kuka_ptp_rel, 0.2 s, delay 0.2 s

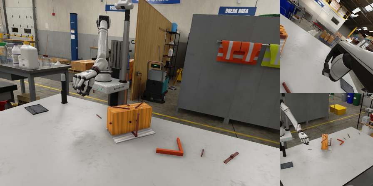R joints -44 9 135 68 -39 -24, 536 319 152, 38 8 -92, 91 17 39, 0, tips 24 55 154, 26 77 156, 9 62 101, -14 57 90, -30 56 81. Torso joints 478. Base. Camera 1132 1136 503, -80 -52 -30, -56 82 10

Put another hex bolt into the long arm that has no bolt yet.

PTP_REL {A1 -0.97, A2 -0.14, A3 0.16, A4 -7.45, A5 0.36, A6 0.41}
